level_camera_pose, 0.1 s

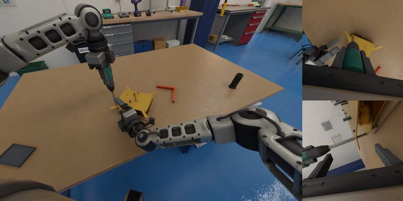R -142 397 333, -61 18 77, 5 98 -19, 107. L -179 271 399, 0 100 0, 10 0 99, 34. Base. Head 14 45. Camera 495, 0 71 71, 100 0 0
R465599333439518577505598481107 L455568350500600500510500599034 B500500500 E500500

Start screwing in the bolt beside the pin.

R464599333 L455569350500600500510500599000
